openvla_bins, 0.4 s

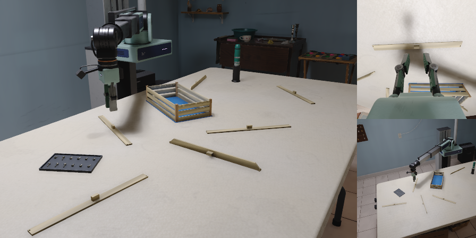R -234 -48 1163, 1 94 35, -48 -30 82, 34. Base. Camera 449, -1 -94 -35

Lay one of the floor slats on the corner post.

128 153 138 128 128 128 89 128 128 128
